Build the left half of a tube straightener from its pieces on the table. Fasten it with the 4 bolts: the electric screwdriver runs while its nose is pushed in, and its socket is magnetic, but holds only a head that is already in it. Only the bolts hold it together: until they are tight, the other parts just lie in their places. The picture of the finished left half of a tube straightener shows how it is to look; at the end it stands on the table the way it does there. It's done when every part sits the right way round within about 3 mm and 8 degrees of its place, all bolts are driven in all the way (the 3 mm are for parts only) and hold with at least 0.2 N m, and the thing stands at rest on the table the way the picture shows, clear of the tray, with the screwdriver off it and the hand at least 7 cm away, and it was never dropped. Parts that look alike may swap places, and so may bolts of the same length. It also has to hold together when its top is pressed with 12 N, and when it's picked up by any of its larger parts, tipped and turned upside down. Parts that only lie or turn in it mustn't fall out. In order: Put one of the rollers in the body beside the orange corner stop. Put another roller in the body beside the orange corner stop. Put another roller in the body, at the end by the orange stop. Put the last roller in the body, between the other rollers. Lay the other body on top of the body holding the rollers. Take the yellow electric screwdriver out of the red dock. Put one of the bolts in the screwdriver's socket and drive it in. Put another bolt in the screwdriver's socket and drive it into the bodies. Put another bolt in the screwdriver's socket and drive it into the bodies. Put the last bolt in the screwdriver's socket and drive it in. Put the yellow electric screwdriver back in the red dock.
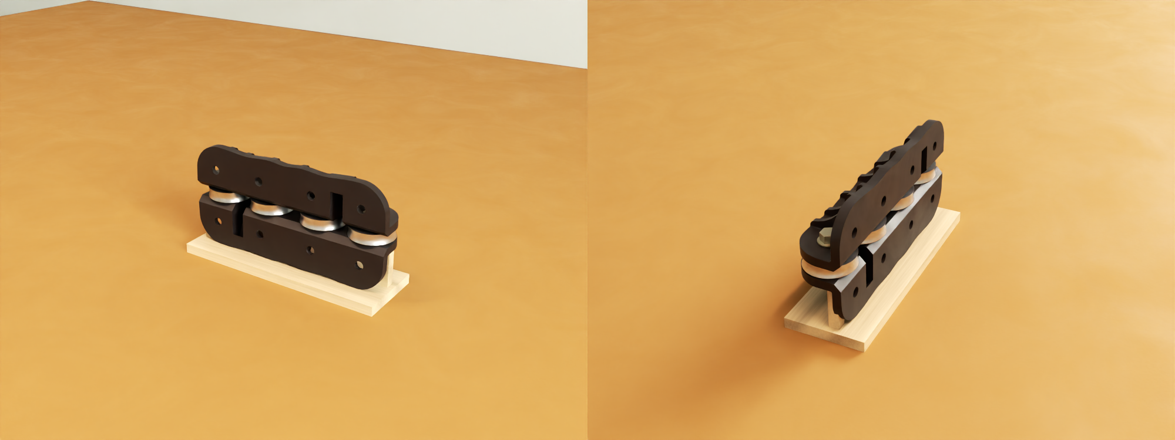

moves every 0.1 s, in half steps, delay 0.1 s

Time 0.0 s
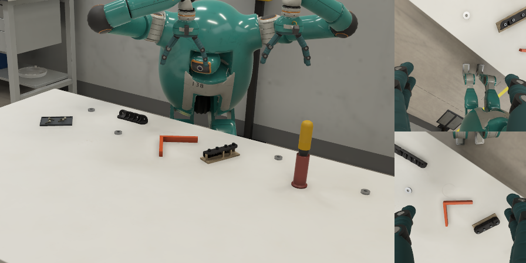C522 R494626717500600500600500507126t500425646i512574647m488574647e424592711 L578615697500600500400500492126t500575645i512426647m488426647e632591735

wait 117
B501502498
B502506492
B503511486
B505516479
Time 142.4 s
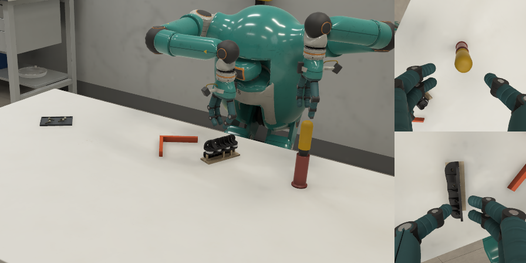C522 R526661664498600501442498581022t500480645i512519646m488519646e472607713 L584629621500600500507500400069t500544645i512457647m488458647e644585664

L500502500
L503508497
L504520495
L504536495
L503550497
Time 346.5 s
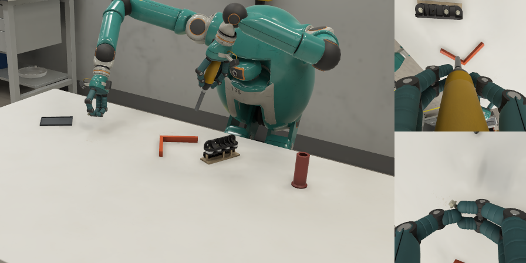C522 R421677706491578439527561574000t500493629i512505631m488503629e431594807 L513627665471594519421488439022t500520645i512482647m488480647e600599656

R572496471473466511500
R567496472474468513500
R565496473473470514500
R565496473473468514500
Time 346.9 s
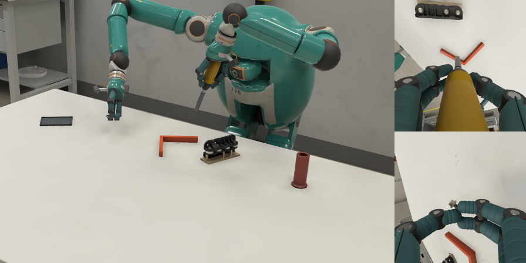C522 R437675699501564423502577564000t500493629i512505631m488503629e430599807 L513627665471594519421488439022t500520645i512482647m488480647e600599656

R575494471469464516500
R588490468465458518500
R593492467464458519500
R594492466464458519500
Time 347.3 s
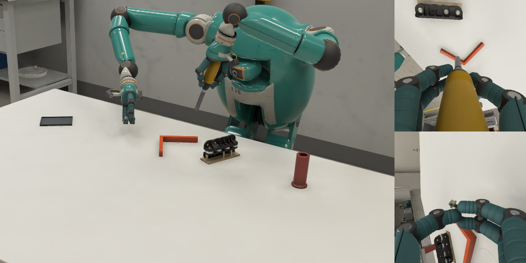C522 R455673693517545413477588541000t500493629i512505631m488503629e429617809 L513627665471594519421488439022t500520645i512482647m488480647e600599656

R595494461464458519500
R594498457462456521500
R592498456464456519500
R589496456466458519500
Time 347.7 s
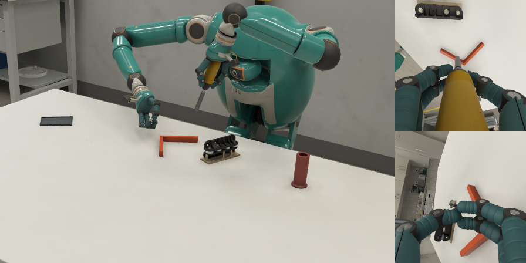C522 R476672684540525412455589505000t500493629i512505631m488503629e431637802 L513627665471594519421488439022t500520645i512482647m488480647e600599656

R590496459466458519500
R591496463464456519500
R585494468465460518500
R573492474472466516500e519532435
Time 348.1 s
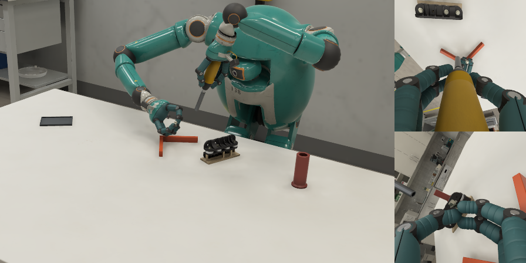C522 R496671676564511424448579467000t500493629i512505631m488503629e436650788 L513627665471594519421488439022t500520645i512482647m488480647e600599656

R555494480480474512500
R538496485485482509500
R521500494492490504500
R507500498
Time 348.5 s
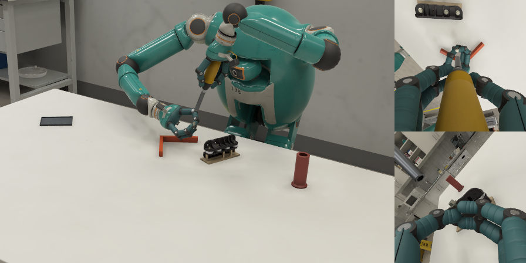C522 R507670672576506435449568447000t500493629i512505631m488503629e438654780 L513628665471594519421488439022t500520645i512482647m488480647e600599656

hold
hold
hold
hold
Li500514494
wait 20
L499500504497500497500
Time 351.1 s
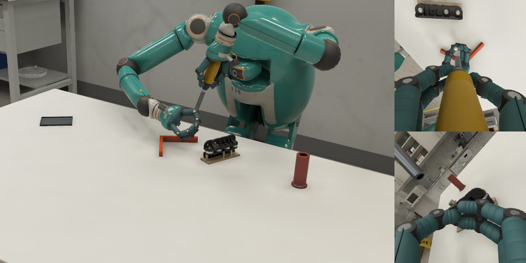C522 R507670672576506435449568447000t500493629i512505631m488503629e438654780 L513627665471594519421488439021t500520645i512482646m488480647e600599656

L493504512492502494500
L487512523483504489500
L482518532474506481500
L482522532471506479500
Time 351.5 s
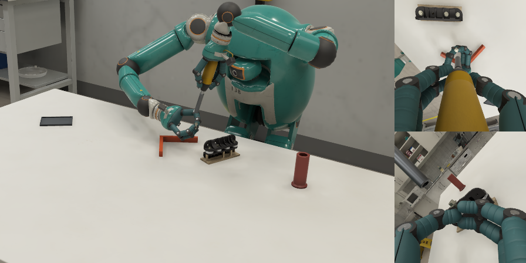C522 R507670672576506435449568447000t500493629i512505631m488503629e438654780 L511630669480598508419488443021t500520645i512482646m488480647e594596658

L482520529475504483500
L488516518484502487500
L494512508492502494500
L497508503
